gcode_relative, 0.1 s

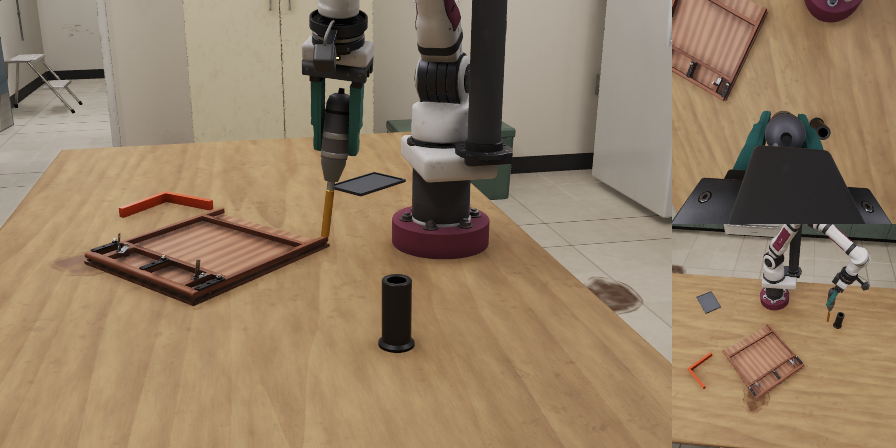R 220 277 1016, 0 -28 -96, -91 40 -11, 35. Camera 360 1285 1254, -13 -94 -33, -99 14 -2

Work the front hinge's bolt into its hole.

G91 G1 X-13.5 Y17.2 Z-1.5 A-0.6 B1.8 C-1.4 S0.0
